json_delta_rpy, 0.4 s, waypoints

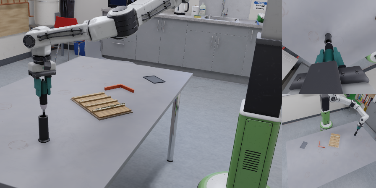R 750 379 215, 0 0 -100, -51 -86 0, 30. Base. Camera -21 1425 682, 30 -89 -34, -94 -34 7

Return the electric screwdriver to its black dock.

{"arm": {"position": {"x": 0.6, "y": 4.1, "z": -22.8}, "rotation": {"roll": 0.1, "pitch": -0.1, "yaw": 0.0}, "grip": 0.00}}
